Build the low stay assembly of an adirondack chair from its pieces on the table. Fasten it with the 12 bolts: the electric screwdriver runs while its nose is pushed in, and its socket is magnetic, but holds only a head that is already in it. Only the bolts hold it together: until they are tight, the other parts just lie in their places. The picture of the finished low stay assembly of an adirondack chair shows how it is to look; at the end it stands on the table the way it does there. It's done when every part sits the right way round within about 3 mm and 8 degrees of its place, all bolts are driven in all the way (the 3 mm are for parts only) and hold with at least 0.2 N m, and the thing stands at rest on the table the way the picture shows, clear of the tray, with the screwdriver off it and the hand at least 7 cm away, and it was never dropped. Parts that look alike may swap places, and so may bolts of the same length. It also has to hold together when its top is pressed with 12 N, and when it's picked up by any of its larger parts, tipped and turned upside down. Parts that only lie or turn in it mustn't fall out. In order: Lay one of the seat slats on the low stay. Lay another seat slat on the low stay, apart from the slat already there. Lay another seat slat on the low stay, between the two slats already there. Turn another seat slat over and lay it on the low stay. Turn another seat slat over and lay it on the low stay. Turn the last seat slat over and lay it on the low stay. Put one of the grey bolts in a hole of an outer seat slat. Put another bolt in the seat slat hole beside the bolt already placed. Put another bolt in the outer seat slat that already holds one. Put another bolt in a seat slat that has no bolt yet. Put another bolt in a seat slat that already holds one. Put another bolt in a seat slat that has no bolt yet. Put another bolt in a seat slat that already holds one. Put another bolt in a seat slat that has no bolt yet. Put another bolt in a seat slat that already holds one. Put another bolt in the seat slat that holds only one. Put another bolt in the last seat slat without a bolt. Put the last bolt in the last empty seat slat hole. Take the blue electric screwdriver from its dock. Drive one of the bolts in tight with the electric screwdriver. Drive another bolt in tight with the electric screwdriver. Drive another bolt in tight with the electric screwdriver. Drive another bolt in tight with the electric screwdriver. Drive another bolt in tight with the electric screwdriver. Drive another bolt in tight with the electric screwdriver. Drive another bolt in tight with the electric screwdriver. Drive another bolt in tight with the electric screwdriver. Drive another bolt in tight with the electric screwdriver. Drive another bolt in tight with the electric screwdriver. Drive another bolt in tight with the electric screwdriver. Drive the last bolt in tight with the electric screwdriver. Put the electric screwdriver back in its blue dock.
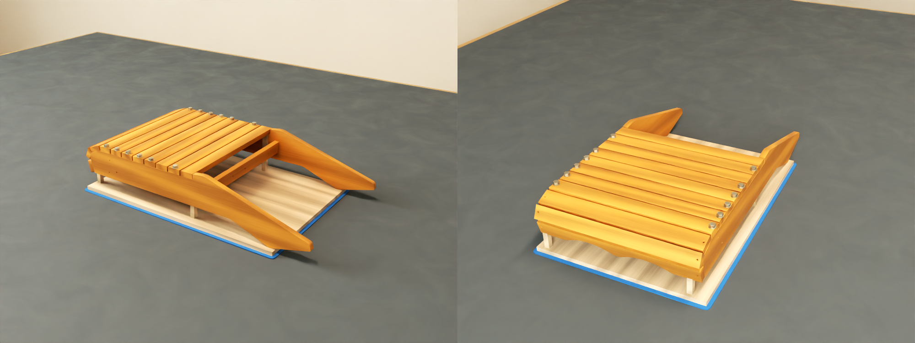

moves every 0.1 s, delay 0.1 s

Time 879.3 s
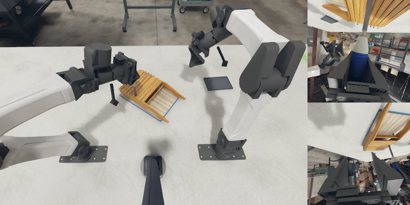C557 R544615383438577515475499403070 L480609356557541571421505560037

L503454511515500492500
L501475504508500497500
L496501497500500502500
L491521490493499507500
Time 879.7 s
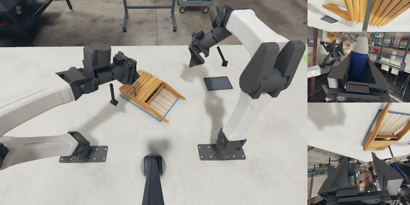C557 R544615383438577515475499403070 L480608356557541571421504561037

L486538484487499511500
L482548480483499514500
L479555477481499516500
L479556475480499516500
